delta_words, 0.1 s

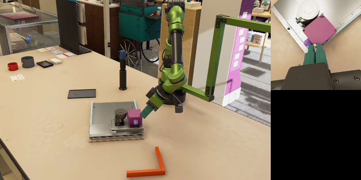R 48 560 936, -51 83 21, 39 1 92, 6. Camera 658, 1 44 90, 100 -2 0

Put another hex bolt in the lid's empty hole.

R right 1 down 4 close 6
